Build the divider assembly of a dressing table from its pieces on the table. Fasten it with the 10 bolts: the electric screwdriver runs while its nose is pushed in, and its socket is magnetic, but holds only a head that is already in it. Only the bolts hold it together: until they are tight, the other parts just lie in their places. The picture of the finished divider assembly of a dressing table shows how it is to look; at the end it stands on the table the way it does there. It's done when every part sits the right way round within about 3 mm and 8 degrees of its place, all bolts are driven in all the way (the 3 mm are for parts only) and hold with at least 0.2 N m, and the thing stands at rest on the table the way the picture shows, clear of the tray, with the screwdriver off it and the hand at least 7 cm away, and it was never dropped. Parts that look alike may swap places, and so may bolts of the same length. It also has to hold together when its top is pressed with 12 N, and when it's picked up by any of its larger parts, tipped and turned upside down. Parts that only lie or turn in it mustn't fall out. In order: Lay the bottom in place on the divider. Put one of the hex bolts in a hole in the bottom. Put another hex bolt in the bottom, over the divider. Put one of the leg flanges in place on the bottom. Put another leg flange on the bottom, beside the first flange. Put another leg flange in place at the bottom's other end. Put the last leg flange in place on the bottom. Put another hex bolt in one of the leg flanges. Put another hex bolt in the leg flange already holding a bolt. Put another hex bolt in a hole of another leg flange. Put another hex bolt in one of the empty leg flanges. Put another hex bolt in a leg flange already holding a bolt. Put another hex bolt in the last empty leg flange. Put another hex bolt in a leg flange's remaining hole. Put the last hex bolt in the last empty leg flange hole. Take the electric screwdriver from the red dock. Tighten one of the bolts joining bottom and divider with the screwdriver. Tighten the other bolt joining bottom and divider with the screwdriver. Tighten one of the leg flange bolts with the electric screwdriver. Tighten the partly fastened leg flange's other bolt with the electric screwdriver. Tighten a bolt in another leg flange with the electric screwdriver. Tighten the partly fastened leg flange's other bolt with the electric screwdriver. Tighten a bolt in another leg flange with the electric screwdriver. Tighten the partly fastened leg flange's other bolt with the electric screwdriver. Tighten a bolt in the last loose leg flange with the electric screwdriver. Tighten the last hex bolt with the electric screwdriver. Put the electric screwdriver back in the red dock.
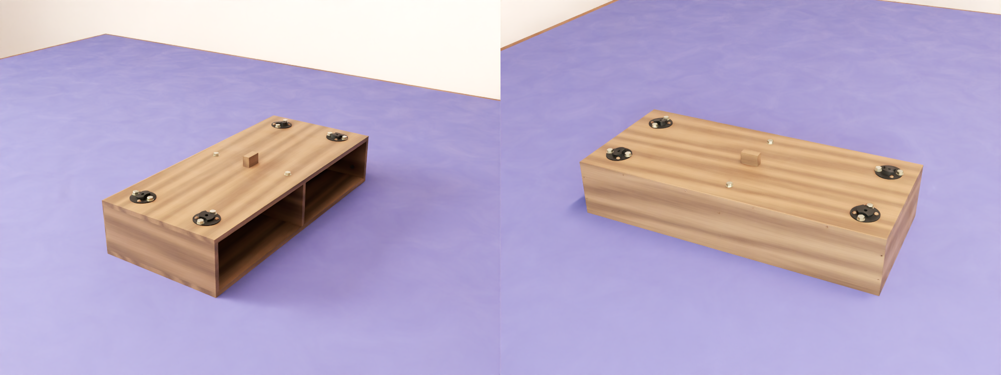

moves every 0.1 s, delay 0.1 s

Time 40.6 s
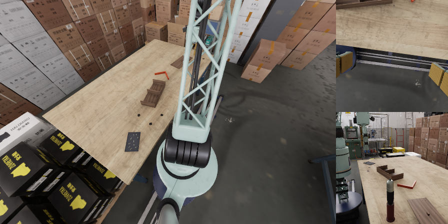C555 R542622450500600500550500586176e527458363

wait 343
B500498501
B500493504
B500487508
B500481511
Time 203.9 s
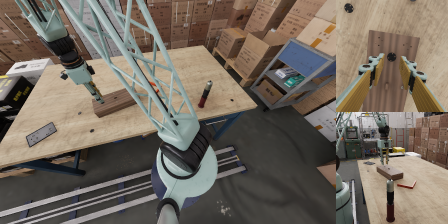C555 R384638372500600500451500587039e442460331

R499512499500506500500
R499510499
R500507500500501500500
R500505500
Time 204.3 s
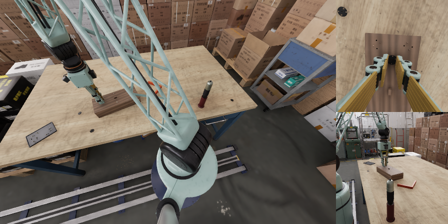C555 R384643372500600499459501591020e439463332

R500504500
hold
hold
hold
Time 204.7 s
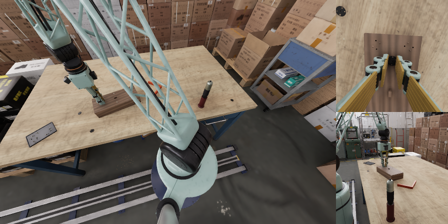C555 R384645372500600499459501591020e438464333

hold
hold
hold
R500501500
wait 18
R500501500500500500490
R500501500500500500490
R500501500500500500490
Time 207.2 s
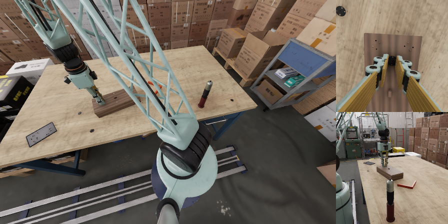C555 R384645372500600500459500591020e438464333

R500501500500500500491
R500501500500500500493
hold
hold
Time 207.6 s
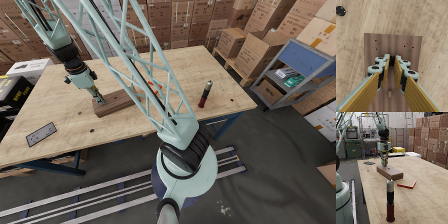C555 R384645372500600500459500591013e438464333

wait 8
R500499500500499500500
R499496500500496500500
R498492500500490500500
R496493501500480500500
R493495501500471500500
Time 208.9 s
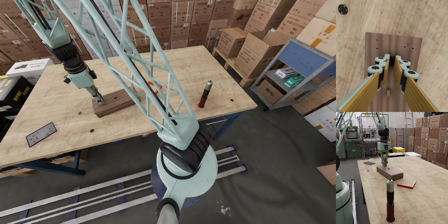C555 R384644372500600500456500590013e438463332

R490497501500466500500
R489497501500465500500
R489498502500465500500
R489499502500465501500
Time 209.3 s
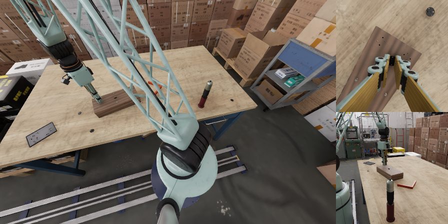C555 R380642372501600500418501557013e437463332

R489500502500464501500
R489501502500465501500
R489501501500466500500
R490501501500468501500
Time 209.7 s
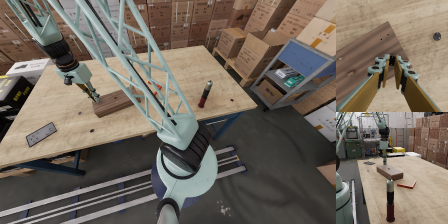C555 R375642373501600500400501508013e435465332

R493502501501472501500
R496502501501479501500
R498503500500486501500
R499504501500492500500
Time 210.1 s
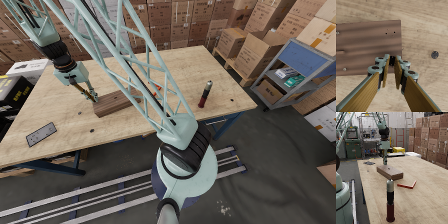C555 R371643373500600501405500468013e433466332

hold
hold
hold
hold
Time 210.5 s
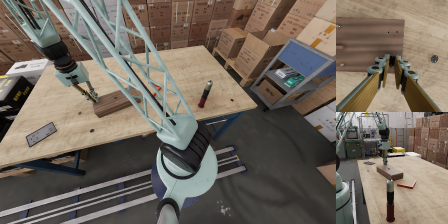C555 R371644374500600501408500461013e433467333

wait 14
R499501501
R499502503
R499502505
R499502505
R499502504
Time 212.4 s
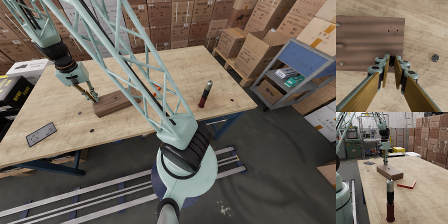C555 R371644374500600501408501461013e432467333

R500502502
hold
R500501499
hold
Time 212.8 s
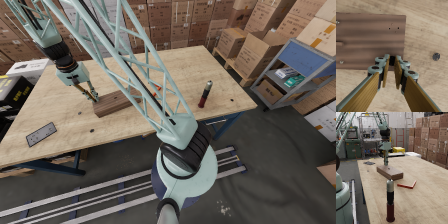C555 R370645376500600501408500461013e432468334

hold
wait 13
R500500501500499500514
R500500501500499500508
hold
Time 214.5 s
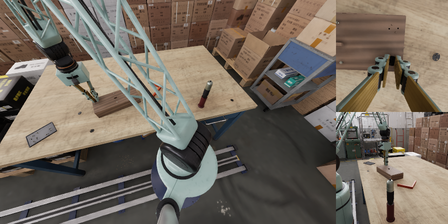C555 R370645376500600501408500461013e432468334

hold
hold
R500498499
hold
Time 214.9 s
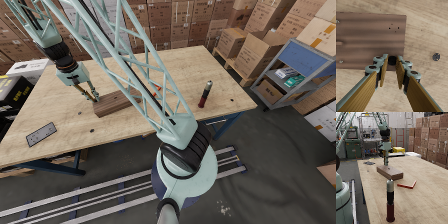C555 R370645376500600501408500460021e432468334

hold
hold
hold
hold
hold
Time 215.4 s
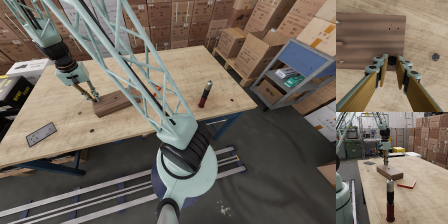C555 R370644376500600501408500460021e432467334

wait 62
R500499500500501500531
R500493500500502500500
R498487499500504500500
R492485496499513500500
R484489492499523499500
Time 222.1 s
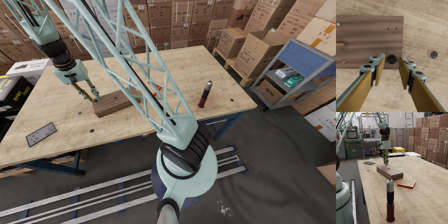C555 R370641375500600501406500465044e433466333

R475494489499530499500
R469498486499534500500
R467503486499535501500
R466507485498535501500
